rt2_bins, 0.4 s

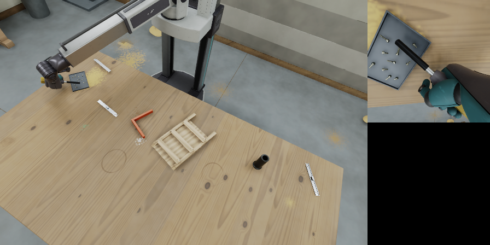R 716 -394 47, -53 -76 -38, 41 16 -90, 0, tips 36 65 102, 19 31 74, 5 28 74, -8 26 68, -20 27 68. Base. Camera 1124 621 943, -50 -21 -84, -49 87 7

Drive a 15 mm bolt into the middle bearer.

0 128 128 123 128 129 129 255 129 128 127 129 128 129 128 128 128 128 127 129 128 128 129 128 128 128
